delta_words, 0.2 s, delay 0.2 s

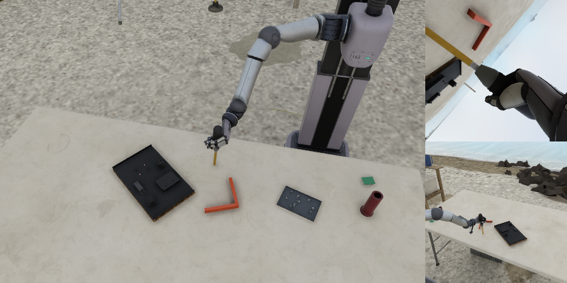R -29 964 822, -91 21 -37, 38 0 -93, 7, tips 13 27 105, 18 49 105, 3 44 105, -10 44 102. Base. Camera 1125, -1 76 65, 100 1 0

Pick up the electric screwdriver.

R right 0 close 7t505537480i499478489m501491494r501493497 B500500500
